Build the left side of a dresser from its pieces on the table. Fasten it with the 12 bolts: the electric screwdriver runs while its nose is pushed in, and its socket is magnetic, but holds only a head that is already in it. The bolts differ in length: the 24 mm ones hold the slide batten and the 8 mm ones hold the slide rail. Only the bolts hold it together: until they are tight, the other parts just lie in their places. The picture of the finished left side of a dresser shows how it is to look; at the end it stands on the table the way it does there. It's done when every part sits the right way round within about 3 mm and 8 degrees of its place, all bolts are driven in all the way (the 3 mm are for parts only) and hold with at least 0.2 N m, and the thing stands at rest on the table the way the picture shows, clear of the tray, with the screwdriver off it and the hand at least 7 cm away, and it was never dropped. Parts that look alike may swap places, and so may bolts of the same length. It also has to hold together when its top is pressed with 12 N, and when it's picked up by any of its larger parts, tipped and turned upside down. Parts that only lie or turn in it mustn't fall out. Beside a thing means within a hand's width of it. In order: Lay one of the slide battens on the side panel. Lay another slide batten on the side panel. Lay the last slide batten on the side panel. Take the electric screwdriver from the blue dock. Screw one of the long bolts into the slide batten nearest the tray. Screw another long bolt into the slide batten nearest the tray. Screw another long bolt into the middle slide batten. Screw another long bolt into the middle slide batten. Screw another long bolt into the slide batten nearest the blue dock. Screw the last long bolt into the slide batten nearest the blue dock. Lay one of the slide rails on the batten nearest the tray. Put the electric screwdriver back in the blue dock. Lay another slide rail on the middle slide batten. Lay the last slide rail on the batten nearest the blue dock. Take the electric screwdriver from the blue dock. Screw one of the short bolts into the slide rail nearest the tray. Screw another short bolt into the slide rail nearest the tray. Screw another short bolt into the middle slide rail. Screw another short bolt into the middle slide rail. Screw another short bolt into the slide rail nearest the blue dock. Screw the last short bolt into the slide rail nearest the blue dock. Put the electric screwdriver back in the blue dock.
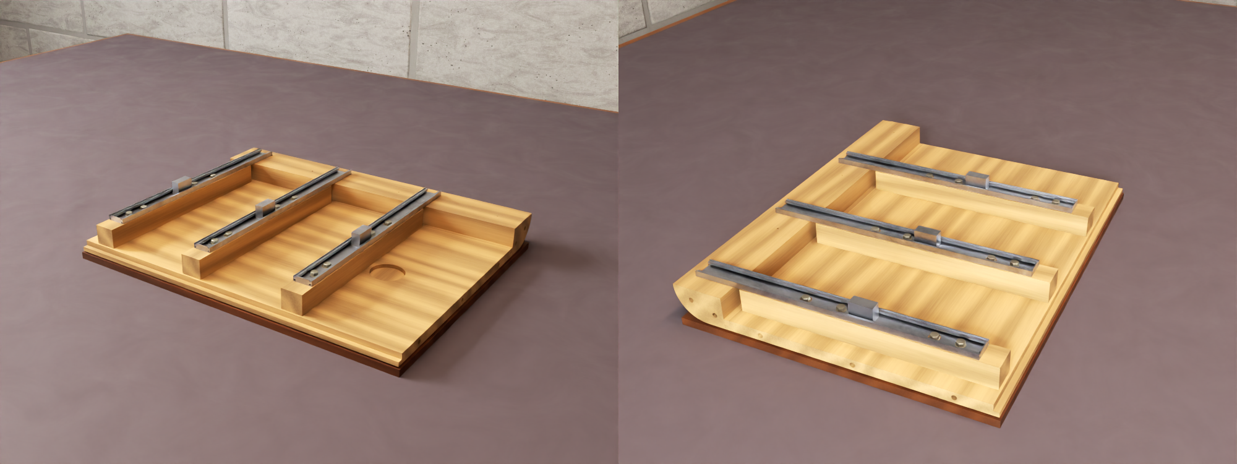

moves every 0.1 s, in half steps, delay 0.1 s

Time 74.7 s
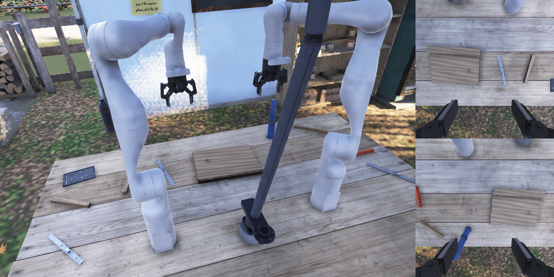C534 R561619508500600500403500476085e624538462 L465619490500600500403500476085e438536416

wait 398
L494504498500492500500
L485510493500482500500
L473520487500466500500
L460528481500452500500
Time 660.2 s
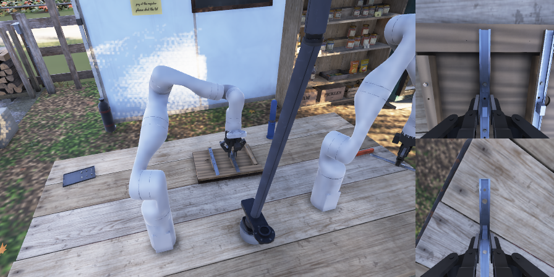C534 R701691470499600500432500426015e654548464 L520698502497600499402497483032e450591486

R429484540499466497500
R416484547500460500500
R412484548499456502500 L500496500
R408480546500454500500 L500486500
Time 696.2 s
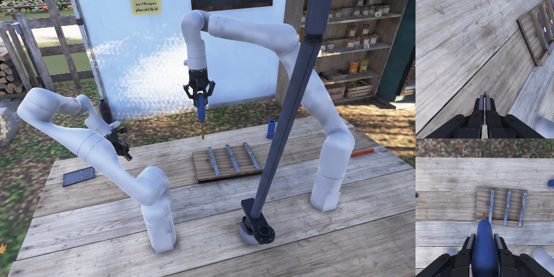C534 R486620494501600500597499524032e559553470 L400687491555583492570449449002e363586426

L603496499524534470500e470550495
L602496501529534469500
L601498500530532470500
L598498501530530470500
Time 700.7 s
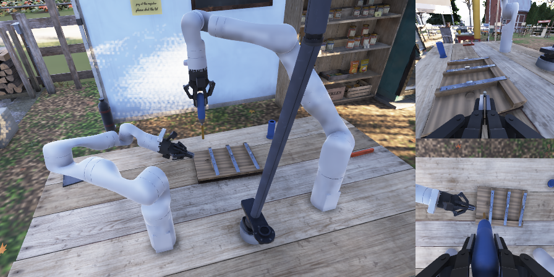C534 R485620494501600500597499523032e558553470 L470688492593536490490499401002e353641437

R475512494501518498500
R459522491501530498500
R453530489500534500500
R459538491500530500500
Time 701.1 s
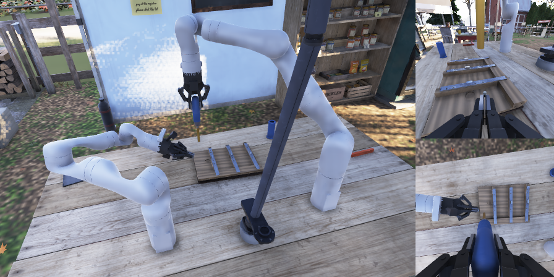C534 R478625492502600500600498504032e550558469 L470688492593536490490499401002e353641437

R472534495500522500500
R486526498
R496512501
R500504500499500502500
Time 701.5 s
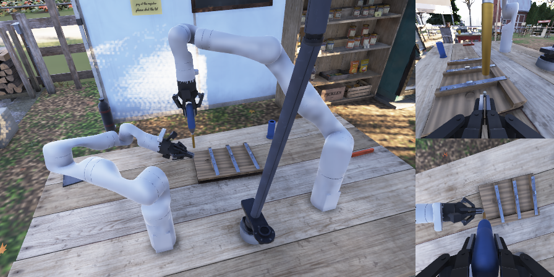C534 R474631491502600499600498494032e547561469 L470688492593536490490499401002e353641437

hold
hold
hold
hold
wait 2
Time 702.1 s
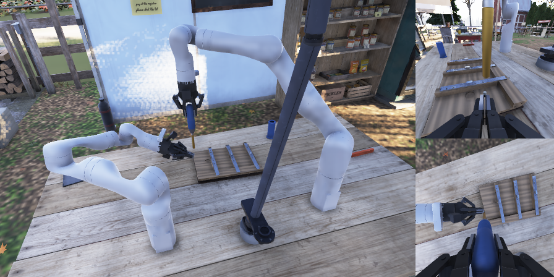C534 R474631491501600499600499494032e548560469 L470688492593536490490499401002e353641437

hold
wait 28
R500504500
R499516502
R499526502
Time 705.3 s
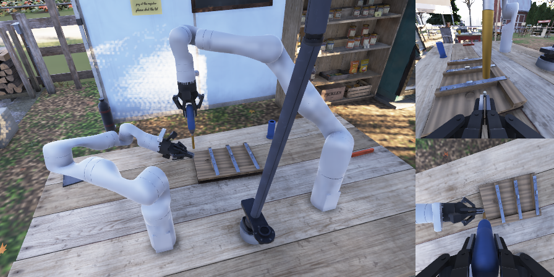C534 R474634492501600499600499494032e548560469 L470688492593536490490499401002e353641437

R499528502
R498522499
R498516499e502502507
R498510499
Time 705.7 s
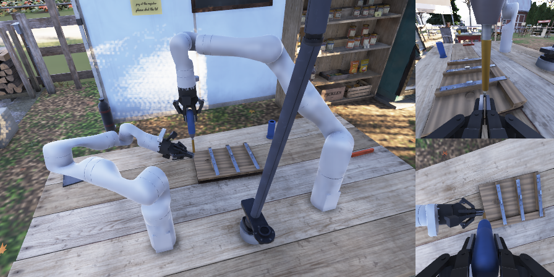C534 R474638492501600499600499494032e548561470 L470688492593536490490499401002e353641437

R497508501
R498504499500502500500
R500502500500506500500
hold
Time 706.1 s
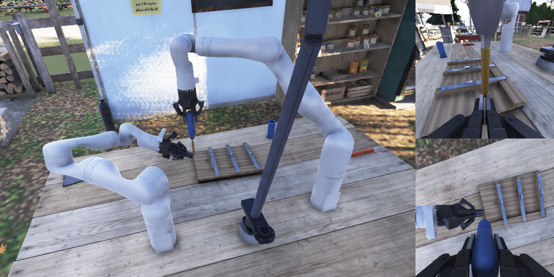C534 R473640492501600499600498492032e548561471 L470688492593536490490499401002e353641437

R500498500500496500500
R500498500500492500500
hold
hold
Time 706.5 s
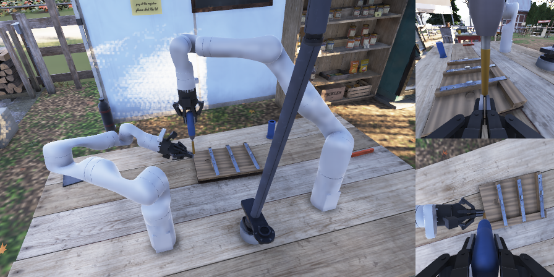C534 R473640492501600499600499495032e548561471 L470688492593536490490499401002e353641437

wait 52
L500500500500500500508
hold
hold
hold
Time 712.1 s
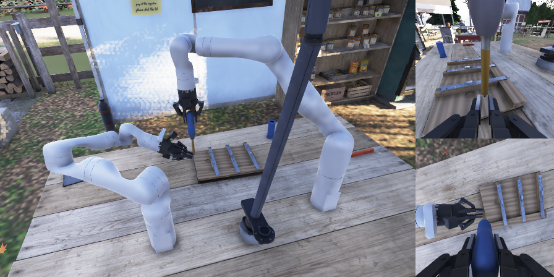C534 R473640492501600499600499495032e548561471 L470688492593536490490499401014e353641437

hold
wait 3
L494500500
L480502502
L461502504
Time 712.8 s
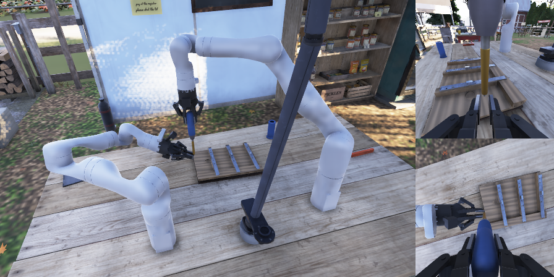C534 R473640492501600499600499495032e548561471 L468688492593536490490499401014e352641436

L444500505497500501500
L427496506489496507500
L413492504481488515500
L404488499470482522500
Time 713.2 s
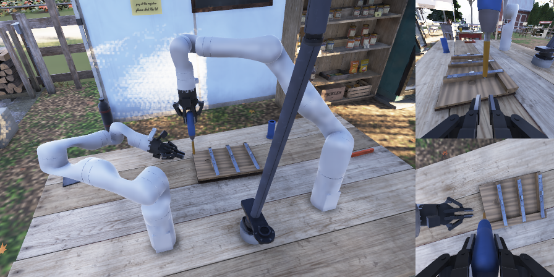C534 R473640492501600499600499495032e548561471 L453687493591540491495491401014e350634430

L401486496462480528500
R503498505 L399488495459478531500e508400482
R508498513 L399490495461476532500
R522498530 L399494493461474532496
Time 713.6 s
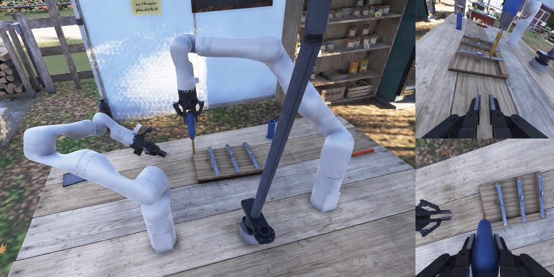C534 R474640493502600499600498495032e548561471 L431685492582557492516464408014e351614425

R536498547 L399492495463470532500
R546498561 L399494495463468532500
R553504565 L398496497465468533500
R554510569 L398500497467466532500
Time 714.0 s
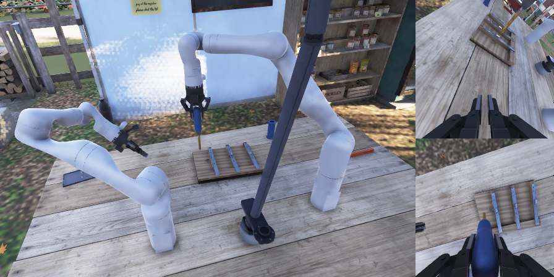C534 R483640505501600499600499495032e555558476 L409683491569572492546448428010e356597424

R551518571 L396502497469464532500e526452504
R543524557 L396506497471462533500
R528536538 L400506498473460533500
R511538518 L398504499475458532500
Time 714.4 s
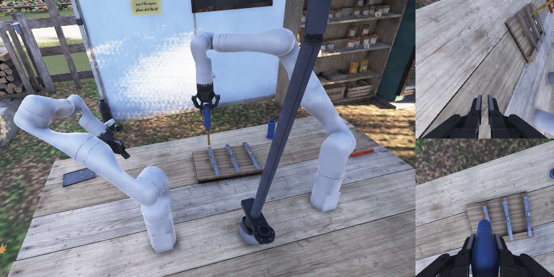C534 R492646517501600499600499495032e561558482 L387684490553585493575450458010e362587425

R505532506 L398504499477458533500
R502518501 L396506497480458531500
R501506498 L398508497483456533500e516482509
L395510494485454533500
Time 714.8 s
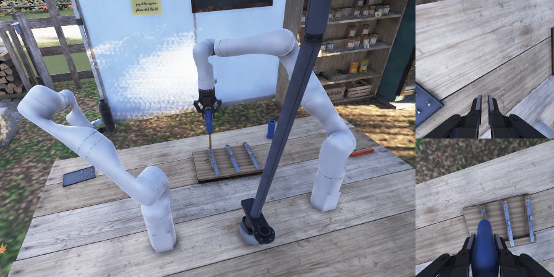C534 R493651518501600499600498495032e561559483 L364685489534594493593465493010e366582427

L396512497488454532500
L396514499490454532500
L396516497490454531500
L409522496494460527500
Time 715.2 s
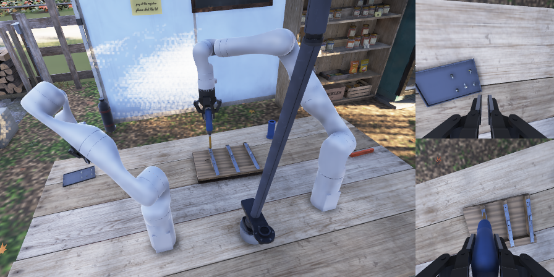C534 R493651518501600499600499495032e561559483 L339688488513599493594490533010e368581431

L430534495495468523500
L460544500497480516500
L481552500
L494552498499498504500e486524504
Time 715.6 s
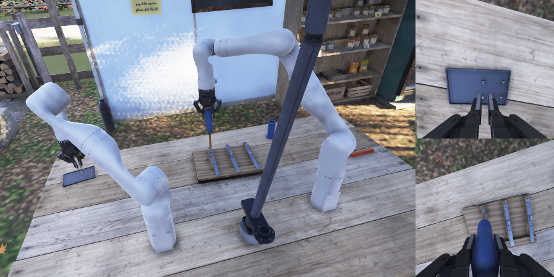C534 R493651518501600499600499495032e561559483 L331696487505600492589499545010e368584434

L503542503
L501528503
L500520500
L501512498
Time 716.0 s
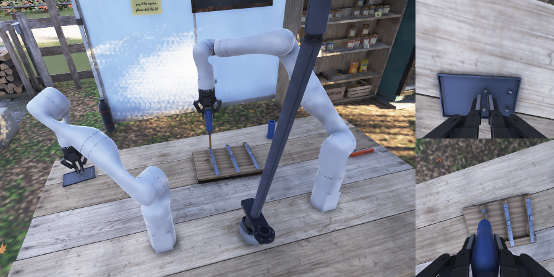C534 R493651518501600499600499495032e561559483 L331703488504600492589500545010e366588435

L502508501
L500506500
L500506500
L500504500
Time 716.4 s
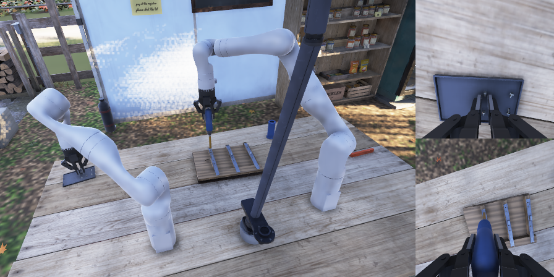C534 R493651518501600499600499495032e561559483 L331704488504600492589500545010e366588435

L502502501
L503502499
hold
hold
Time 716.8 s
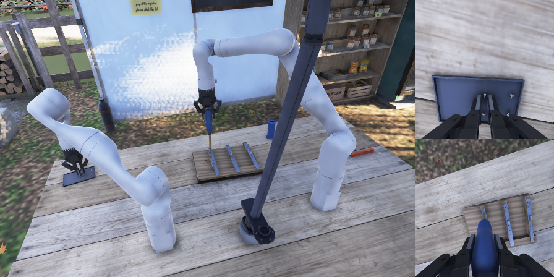C534 R493651518501600499600499495032e561559483 L331705488504600492589500545010e366588435

hold
L500502500
hold
hold
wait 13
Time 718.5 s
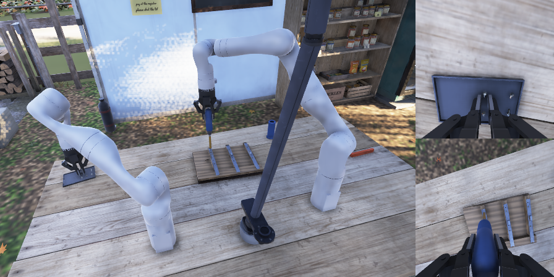C534 R493651518501600499600499495032e561559483 L331705488504600492589500545010e366588435

hold
hold
hold
hold
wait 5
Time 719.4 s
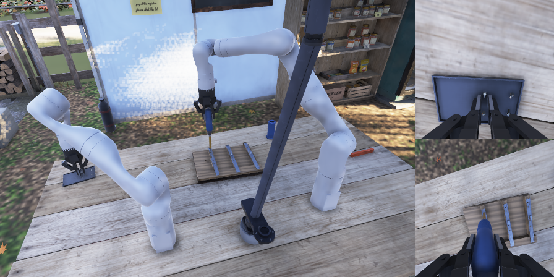C534 R493651518501600499600499495032e561559483 L331705488504600492589500545010e366588435

hold
hold
hold
hold
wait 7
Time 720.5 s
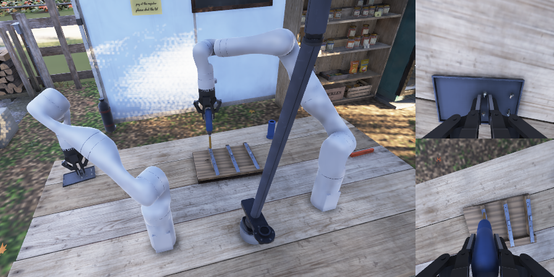C534 R493651518501600499600499495032e561559483 L331705488504600492589500545010e366588435

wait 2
L500502500500500500495
R497500501 L500502500500500500495
R496504501 L500502500500500500495
R496506499
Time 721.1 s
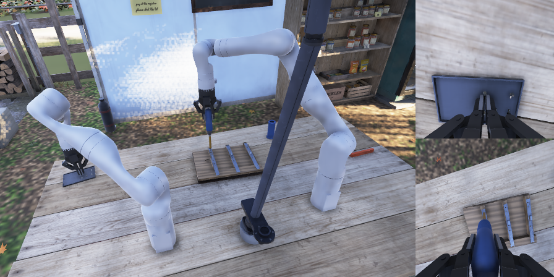C534 R493651518501600499600499495032e560559483 L331705488504600492589500545002e366588435

R498506499
R500504500
R502504501 L500498500
R502504501 L500490500
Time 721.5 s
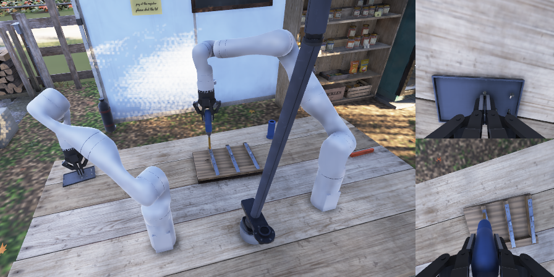C534 R492653518501600499600499495032e560559483 L331705488504600492589500545002e366588435

R502504501 L500478500
L497462501
L498462499
L498470499
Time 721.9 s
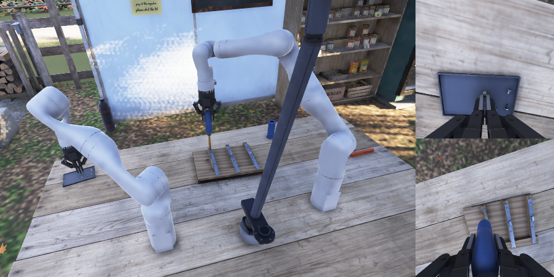C534 R492653518501600499600499495032e560559483 L331699488504600492589500545002e367585434

L500482500
R500504500500500500500
hold
hold
